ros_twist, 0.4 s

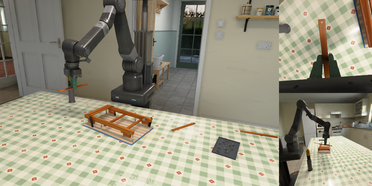R 498 -178 182, -15 -15 -98, 45 87 -20, 12. Base. Camera 1382 530 504, -89 -32 -31, -35 94 3

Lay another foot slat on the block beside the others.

twist: {linear: {x: 0.010, y: 0.222, z: 0.007}, angular: {x: -0.28, y: 0.09, z: 0.28}}
gripper: {position: 0.010}
cmd_vel: {linear: {x: 0.000, y: 0.000}, angular: {z: 0.000}}
